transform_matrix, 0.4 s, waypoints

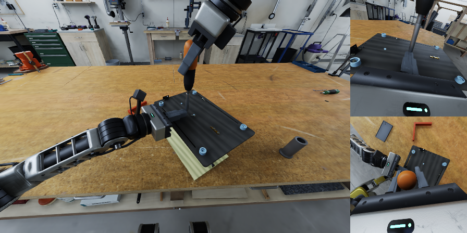R 429 -42 345, 21 44 -87, 90 -44 0, 34. L 418 -38 196, 48 -87 -13, -87 -49 0, 0. Base. Head -2 42. Camera 124 -3 449, 74 -3 -67, -3 -100 0
right matrix: 0.382 0.900 0.211 0.429 0.782 -0.437 0.444 -0.042 0.492 -0.005 -0.871 0.345; gripper: 0.034
left matrix: 0.066 -0.874 0.481 0.418 -0.114 -0.485 -0.867 -0.038 0.991 0.003 -0.132 0.196; gripper: 0.000
base: 0.000 0.000 0.000
head: -0.034 0.734

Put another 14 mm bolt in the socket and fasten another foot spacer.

right matrix: 0.383 0.900 0.210 0.429 0.782 -0.437 0.444 -0.077 0.491 -0.006 -0.871 0.372; gripper: 0.025
left matrix: 0.212 -0.817 0.537 0.423 -0.161 -0.571 -0.805 -0.031 0.964 0.084 -0.253 0.206; gripper: 0.025
head: -0.050 0.734
